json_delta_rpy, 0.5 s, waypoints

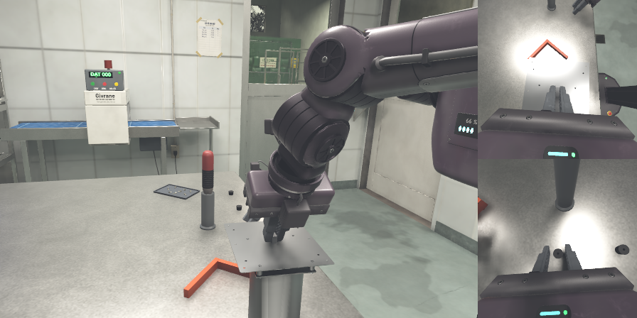R 400 -459 20, 58 1 -82, 0 -100 -1, 30. L 499 -34 208, -3 -49 -87, -100 8 0, 7. Base. Camera 681 396 447, -26 -93 -25, -96 27 3

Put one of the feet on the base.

{"right": {"position": {"x": 0.0, "y": -1.3, "z": -0.9}, "rotation": {"roll": -0.1, "pitch": 0.5, "yaw": -0.5}}, "left": {"rotation": {"roll": -0.2, "pitch": 0.4, "yaw": 0.1}, "grip": 0.00}, "base": {"forward": 0.1, "left": 0.6, "turn_left": 0.0}}
